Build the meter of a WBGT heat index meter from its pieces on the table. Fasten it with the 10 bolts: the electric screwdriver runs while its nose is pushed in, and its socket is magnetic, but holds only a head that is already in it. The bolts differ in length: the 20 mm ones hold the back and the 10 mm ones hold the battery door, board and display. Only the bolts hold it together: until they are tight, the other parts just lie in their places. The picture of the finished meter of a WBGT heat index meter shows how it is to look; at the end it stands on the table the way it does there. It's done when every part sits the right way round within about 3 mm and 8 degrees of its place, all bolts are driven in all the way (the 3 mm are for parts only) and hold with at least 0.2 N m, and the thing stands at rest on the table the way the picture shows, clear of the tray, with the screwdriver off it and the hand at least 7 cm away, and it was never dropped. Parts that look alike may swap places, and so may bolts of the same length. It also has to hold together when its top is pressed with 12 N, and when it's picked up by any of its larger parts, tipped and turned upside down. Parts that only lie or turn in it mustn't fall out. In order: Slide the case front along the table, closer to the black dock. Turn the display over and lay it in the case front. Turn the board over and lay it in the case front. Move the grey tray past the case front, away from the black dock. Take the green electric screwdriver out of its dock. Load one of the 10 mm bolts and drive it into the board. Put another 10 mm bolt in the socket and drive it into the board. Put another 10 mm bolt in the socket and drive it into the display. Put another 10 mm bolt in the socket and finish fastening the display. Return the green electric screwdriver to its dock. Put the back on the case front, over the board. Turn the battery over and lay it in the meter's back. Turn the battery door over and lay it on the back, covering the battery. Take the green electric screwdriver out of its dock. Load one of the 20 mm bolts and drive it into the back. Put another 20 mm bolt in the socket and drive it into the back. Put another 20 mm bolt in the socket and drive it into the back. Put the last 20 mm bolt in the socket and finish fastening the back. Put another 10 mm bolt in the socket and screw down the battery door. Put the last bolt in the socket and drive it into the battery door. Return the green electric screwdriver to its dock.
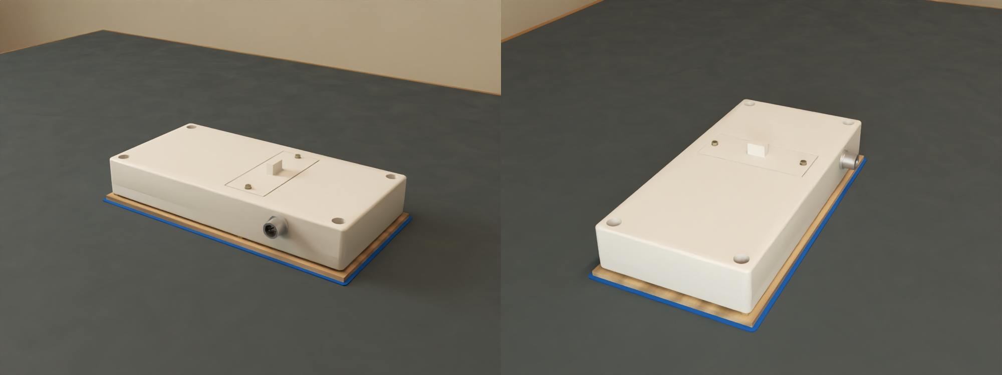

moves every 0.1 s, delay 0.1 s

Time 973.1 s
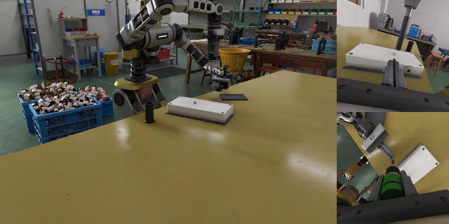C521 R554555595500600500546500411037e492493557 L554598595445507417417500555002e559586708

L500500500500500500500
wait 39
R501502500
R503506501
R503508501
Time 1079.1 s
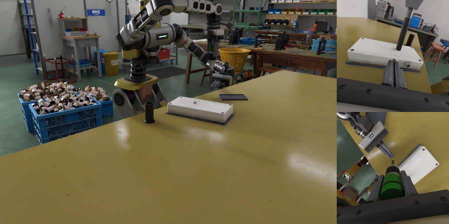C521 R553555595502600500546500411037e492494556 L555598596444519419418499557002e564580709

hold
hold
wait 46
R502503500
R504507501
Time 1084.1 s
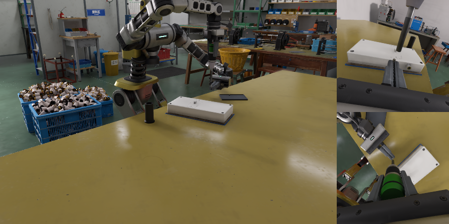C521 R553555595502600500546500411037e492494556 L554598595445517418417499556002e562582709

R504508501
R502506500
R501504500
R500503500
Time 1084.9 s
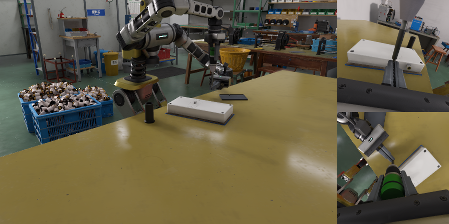C521 R555559596501600501546500411037e494495557 L554598595445517418417499556002e562582709

hold
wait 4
R500500500
R500502500
R500504501
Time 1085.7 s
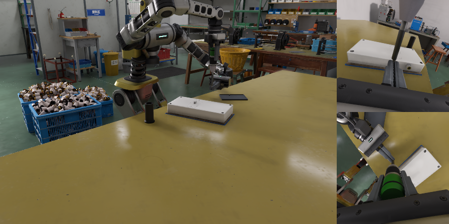C521 R555560596502600501546500411037e494495557 L554598595445517418417499556002e562582709

R500505501
R500506500
R499506500
R499505500
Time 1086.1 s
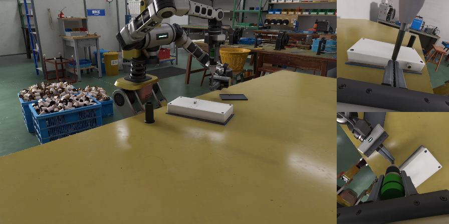C521 R555561596501600500546500411037e494496557 L554599595445518418417499555001e562582709

hold
hold
R500502500
R500499500
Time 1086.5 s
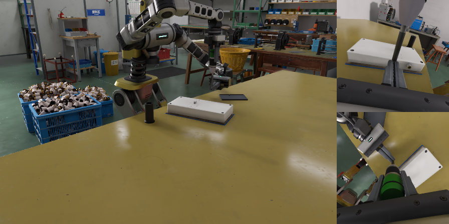C521 R555562596501600500546500411037e494496556 L554598595445517418417499555002e562582709

R500497500
hold
hold
R500500500
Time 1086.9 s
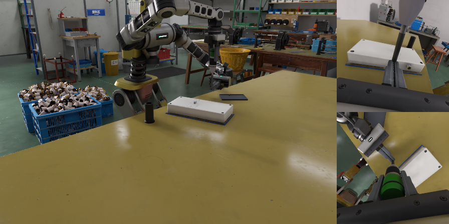C521 R555561596501600500546500411037e494496557 L554598595445517418417500556001e562582709

hold
hold
hold
hold
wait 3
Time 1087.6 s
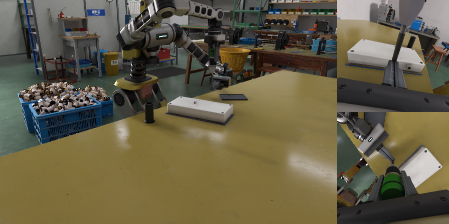C521 R555561596501600501546500411037e494496556 L554598595445517418417499555001e562582709

hold
hold
hold
hold
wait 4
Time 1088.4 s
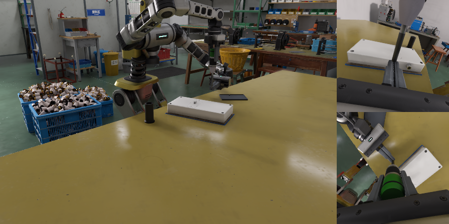C521 R555561596501600501546500411037e494496556 L554598595445517418417499555001e562582709

L500500500500500500517
hold
hold
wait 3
R500495500 L502499504
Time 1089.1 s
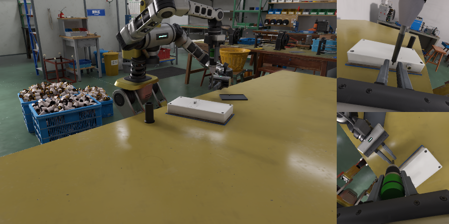C521 R555561596501600501546500411037e494496556 L554598595445517418417499556018e562582709

R500488500 L507498511
R498485498 L513498519503502498500
R493487492 L519499527508506496500
R485492482 L522501530513510493500
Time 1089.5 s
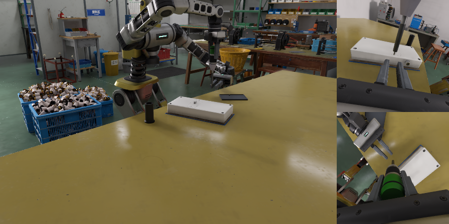C521 R554557595502600500546500411037e493495557 L558597601444521420418499557018e563580712

R477497471e473497479 L522504529519512489500
R473501464 L523505528523512487503
R471503462 L524506528524509485500
R471504462 L523507527524506484496
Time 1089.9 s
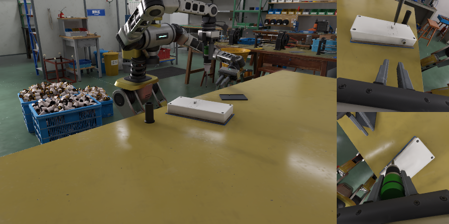C521 R544556582502600501546500411037e482494548 L568599614438551440428493569021e570568712

R471503463 L523507525524504483500
R472503464e464507481 L522508523523501482500
R473504464 L520510520522499481500
R476506468 L519512518522497480500
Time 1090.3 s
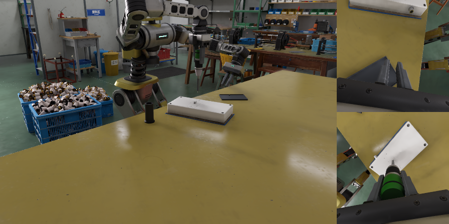C521 R532558565502600501546500411037e467497538 L578602625454582467428487568016e576558710

R481510476 L517515516520495479500
R487513484 L515517514518493479497
R493513492 L512519511515493480507
R498510497 L509517506512494483500
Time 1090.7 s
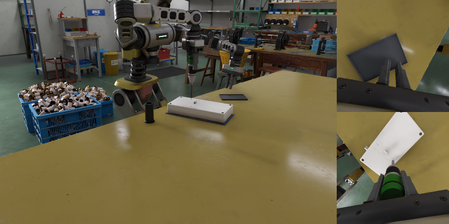C521 R525564556502600500546500411037e456503532 L586609632484598491419492558013e578553707

L505512503508495488500
L502507502504497493500
hold
hold
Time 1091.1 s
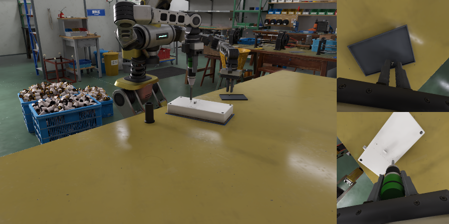C521 R525566555502600500546500411037e456504532 L588614633499600501415499552013e578553704

R500499500
hold
L500500500
hold
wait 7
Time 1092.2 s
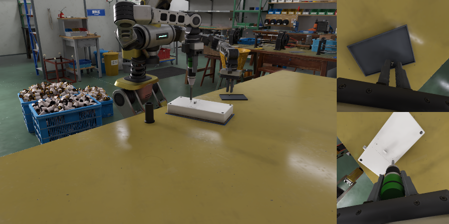C521 R525566555502600500546500411037e456504532 L587614633499600501415499552013e578553704

hold
hold
hold
hold
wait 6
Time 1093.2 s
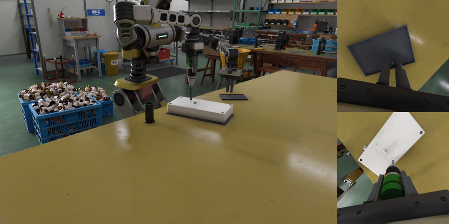C521 R525566555502600500546500411037e456504532 L587614633499600501415499552013e578553704

hold
hold
hold
hold
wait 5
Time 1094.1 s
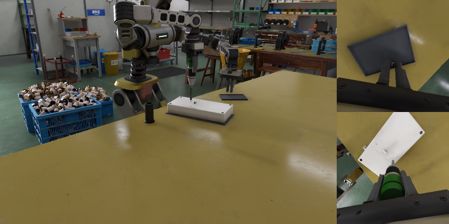C521 R525566555502600500546500411037e456504532 L587614633499600501415499552013e578553704

hold
hold
hold
hold
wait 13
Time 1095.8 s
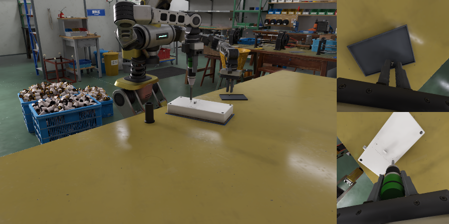C521 R525566555502600500546500411037e456504532 L587614633499600501415499552013e578553704

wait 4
R500502500
R501507501e501499501
R501509501 Le501497499
R501506500
R500504500
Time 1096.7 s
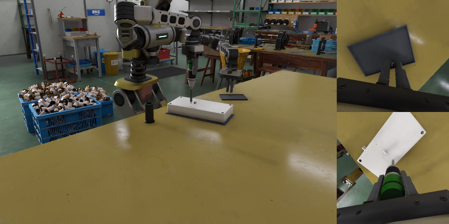C521 R525568556502600500546500411037e456504532 L587614633499600501415499553013e578553704

R500503500
R500502500
R500501500
R500501500
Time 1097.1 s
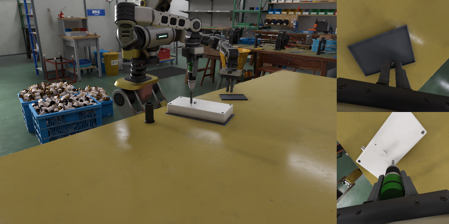C521 R525570555502600500546500411037e456505531 L588614633499600501415499552013e578552704

hold
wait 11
R500499501
R500500501
R500501501
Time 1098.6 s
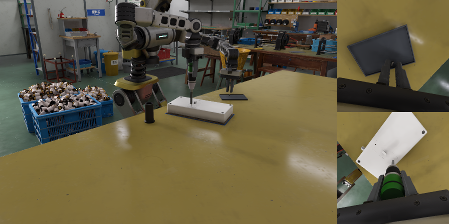C521 R525571556502600500546500411037e457505531 L588614633499600501415499552013e578553704

R500501500
R500501500
R500501500
R500501500
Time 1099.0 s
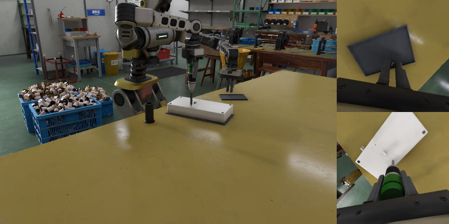C521 R525572556502600500546500411037e457505531 L587614633499600501415499552013e578553704

hold
hold
R500499500
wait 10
R500500500
hold
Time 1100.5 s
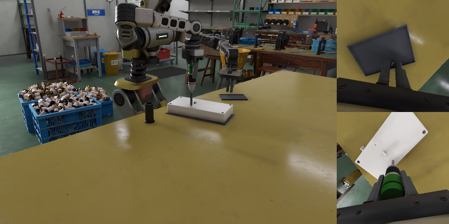C521 R525573556502600500546500411037e457505531 L588614633499600501415499552013e578553704

R500500500
R500500501
R500500501
hold
R500500500
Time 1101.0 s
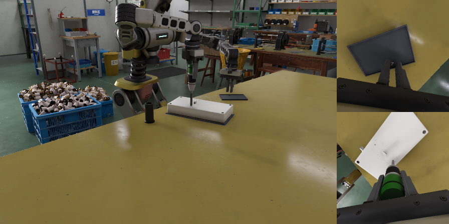C521 R525573556502600500546499411037e457505531 L587614633499600501415499552013e578552704

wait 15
R500501500
R500503500
R500505500
R500506500
hold
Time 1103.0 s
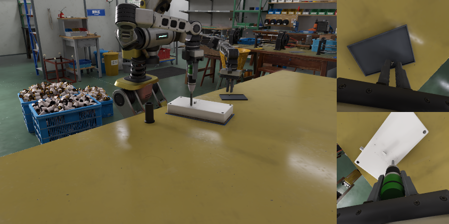C521 R525574556502600500546499411037e457506531 L587614633499600501415499552013e578552704

hold
R500504500
hold
hold
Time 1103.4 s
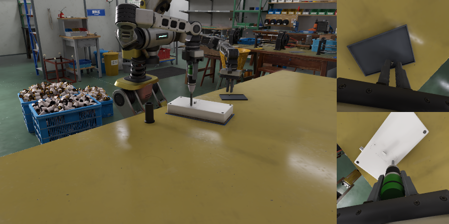C521 R525574556502600500546499411037e457506531 L587614633499600501415499552013e578553704

R500504500
hold
R500504500
hold
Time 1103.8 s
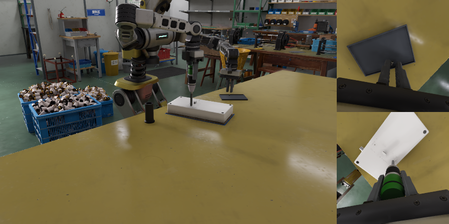C521 R525574556502600500546499411037e457506531 L587614633499600501415499552013e578553704

R500504500
hold
R500504500
hold
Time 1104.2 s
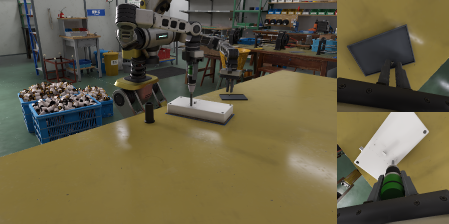C521 R525574556502600500546499411037e457506531 L587614633499600501415499552013e578553704

R500504500
hold
R500504500
hold
